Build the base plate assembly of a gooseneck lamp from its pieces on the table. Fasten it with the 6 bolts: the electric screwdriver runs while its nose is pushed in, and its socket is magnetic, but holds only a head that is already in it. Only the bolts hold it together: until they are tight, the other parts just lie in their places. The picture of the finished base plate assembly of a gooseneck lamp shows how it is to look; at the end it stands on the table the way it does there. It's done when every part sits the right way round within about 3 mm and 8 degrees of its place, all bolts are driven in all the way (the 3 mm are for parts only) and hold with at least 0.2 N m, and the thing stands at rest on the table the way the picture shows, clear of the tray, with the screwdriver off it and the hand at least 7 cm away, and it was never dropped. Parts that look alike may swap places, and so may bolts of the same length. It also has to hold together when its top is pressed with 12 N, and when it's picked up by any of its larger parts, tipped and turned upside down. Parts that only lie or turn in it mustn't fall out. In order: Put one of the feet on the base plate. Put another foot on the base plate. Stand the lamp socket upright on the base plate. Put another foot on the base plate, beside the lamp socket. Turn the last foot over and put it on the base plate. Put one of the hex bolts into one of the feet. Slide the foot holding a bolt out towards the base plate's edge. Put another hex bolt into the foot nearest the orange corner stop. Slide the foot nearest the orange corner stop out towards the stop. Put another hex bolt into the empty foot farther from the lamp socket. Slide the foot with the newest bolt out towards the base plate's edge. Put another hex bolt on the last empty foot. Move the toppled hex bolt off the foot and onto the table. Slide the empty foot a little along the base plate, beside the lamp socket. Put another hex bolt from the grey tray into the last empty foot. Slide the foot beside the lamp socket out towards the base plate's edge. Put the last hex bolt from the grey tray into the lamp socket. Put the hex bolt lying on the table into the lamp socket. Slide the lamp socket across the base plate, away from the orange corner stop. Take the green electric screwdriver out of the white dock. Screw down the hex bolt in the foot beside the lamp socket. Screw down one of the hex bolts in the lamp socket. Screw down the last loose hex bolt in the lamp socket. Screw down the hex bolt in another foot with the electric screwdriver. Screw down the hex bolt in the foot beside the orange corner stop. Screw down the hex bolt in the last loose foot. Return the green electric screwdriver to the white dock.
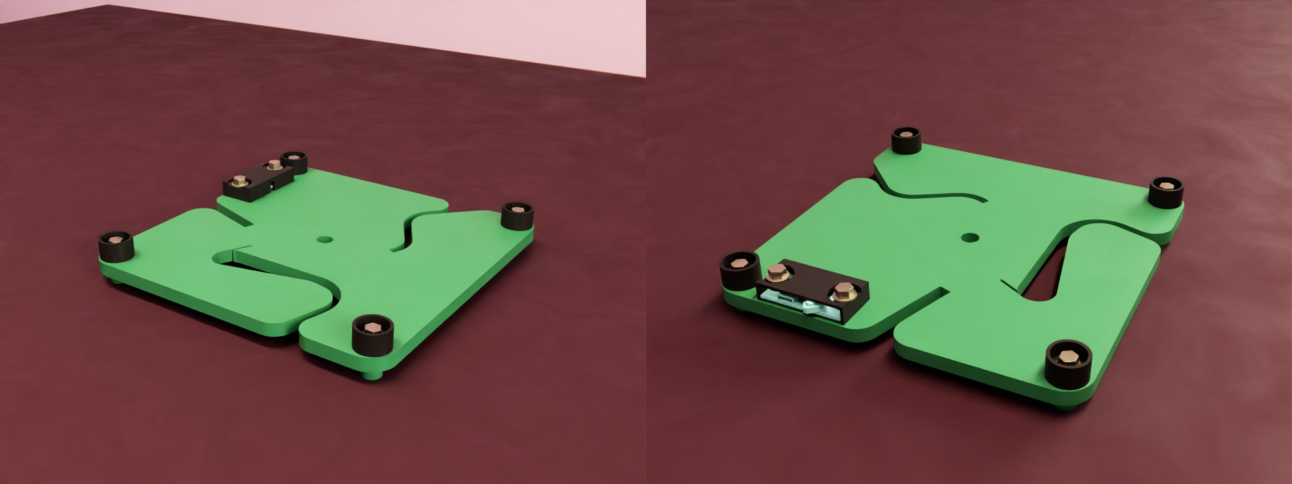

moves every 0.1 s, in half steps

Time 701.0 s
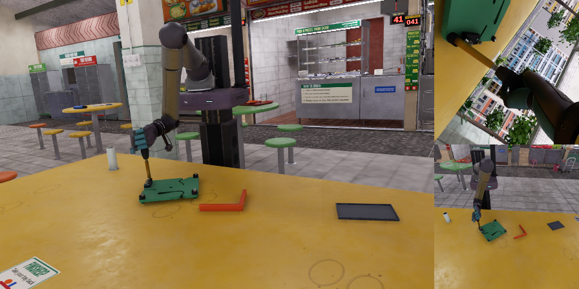C513 R409566556408515463538510408000t535564603i520539567m506538566r491535561l477534557e461471570

hold
Ri500507492
hold
R498506503
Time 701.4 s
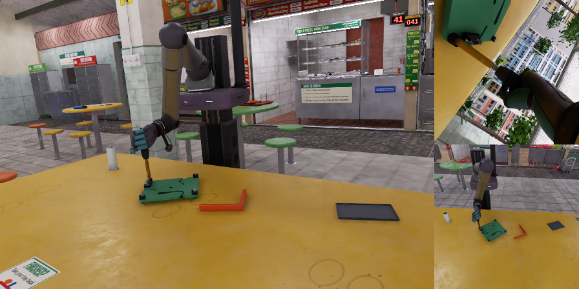C513 R409566556408515463538510408000t535564602i520539567m506538566r491535561l477534557e461471570

hold
hold
R499506504
Ri501506491m499507493r498509492
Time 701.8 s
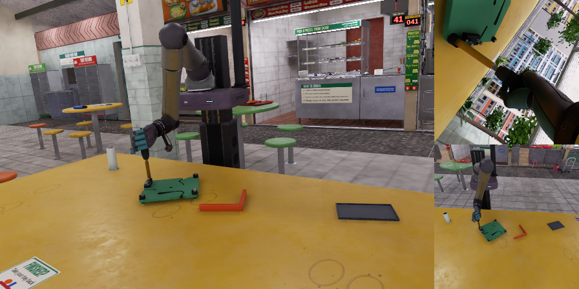C513 R409566556408515463539510408000t535564602i520539567m506538566r490535562l477534556e461472570

hold
hold
R498506506m500507493r499509492
hold
hold
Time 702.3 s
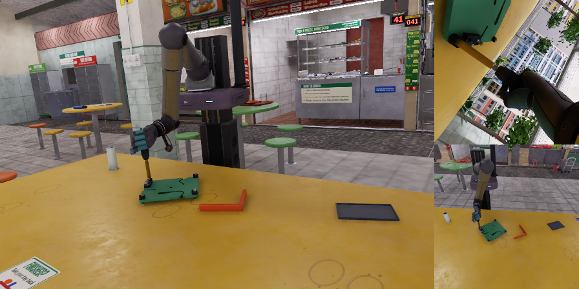C513 R409567556408515463538510408000t535564602i520539567m505538566r490535561l477534556e461472570

hold
Rl501508494
hold
hold
